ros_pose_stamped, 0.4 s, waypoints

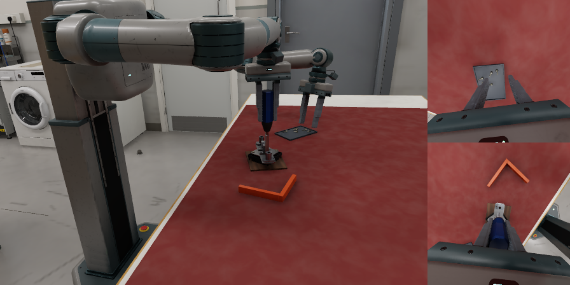R 552 11 173, 0 1 -100, -95 -30 0, 34. L 679 334 47, -14 -16 -98, 76 -65 0, 56. Base. Camera 672 -957 488, -28 88 -38, 96 27 -6
right_pose: {position: {x: 0.5523, y: 0.0106, z: 0.1728}, orientation: {x: -0.807, y: 0.591, z: 0.002, w: 0.002}}
right_gripper: {position: 0.0342}
left_pose: {position: {x: 0.6786, y: 0.3345, z: 0.0471}, orientation: {x: 0.904, y: 0.413, z: -0.097, w: 0.043}}
left_gripper: {position: 0.0565}
base: {forward: 0.0000, left: 0.0000, turn_left: 0.000}

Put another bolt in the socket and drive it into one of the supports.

right_pose: {position: {x: 0.5531, y: 0.0126, z: 0.1703}, orientation: {x: -0.807, y: 0.591, z: 0.004, w: -0.001}}
right_gripper: {position: 0.0242}
left_pose: {position: {x: 0.6781, y: 0.3339, z: 0.0469}, orientation: {x: 0.903, y: 0.417, z: -0.098, w: 0.040}}
base: {forward: 0.0000, left: -0.0002, turn_left: -0.001}
